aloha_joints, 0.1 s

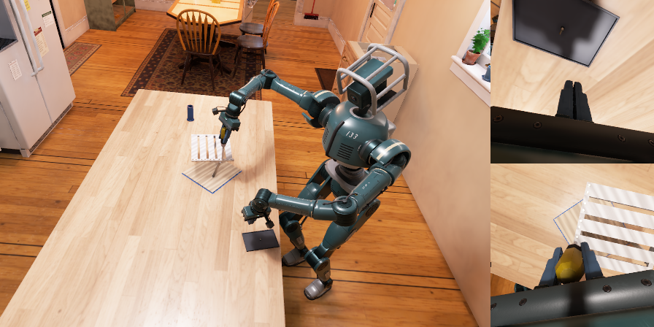R joints 106 67 -100 104 -92 79 -148, 498 -342 266, 29 2 -96, 8 -100 0, 28. L joints 80 19 -99 72 -85 63 -46, 530 28 83, 0 -28 -96, 99 -10 3, 2. Torso joints 396. Base. Camera 1070 781 1180, -41 -65 -64, -88 47 9
[1.401, 0.330, -1.726, 1.257, -1.476, 1.094, -0.800, 0.02, 1.853, 1.170, -1.751, 1.809, -1.609, 1.375, -2.575, 0.25, 0.396, 0.000, 0.000, 0.000]

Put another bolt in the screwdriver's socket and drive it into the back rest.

[1.384, 0.319, -1.678, 1.256, -1.439, 1.058, -0.798, 0.00, 1.845, 1.171, -1.755, 1.807, -1.610, 1.365, -2.577, 0.13, 0.396, 0.000, 0.000, 0.000]
